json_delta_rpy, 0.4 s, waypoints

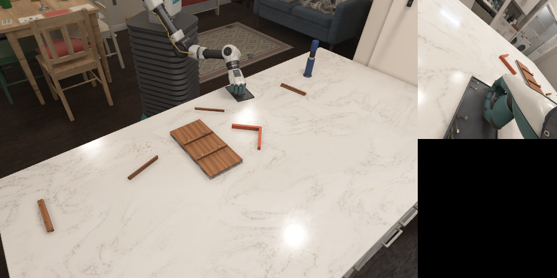R 619 -347 1, 8 -9 -99, 65 -75 12, 0, tips 17 39 106, 19 52 108, 7 44 67, -10 41 60, -21 41 54. Base. Camera 994 -1549 832, -31 67 -67, 91 41 -1

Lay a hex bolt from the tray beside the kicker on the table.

{"arm": {"position": {"x": -3.5, "y": -10.2, "z": 19.1}, "rotation": {"roll": -1.5, "pitch": 1.2, "yaw": 4.2}, "thumb": {"thumb_x": -0.4, "thumb_y": 0.9, "thumb_z": -0.3}, "index": {"index_x": 0.0, "index_y": -1.0, "index_z": -1.0}, "middle": {"middle_x": 0.0, "middle_y": -0.8, "middle_z": 4.1}, "ring": {"ring_x": 0.1, "ring_y": -0.1, "ring_z": 3.0}, "little": {"little_x": 0.8, "little_y": -0.8, "little_z": 3.0}}}
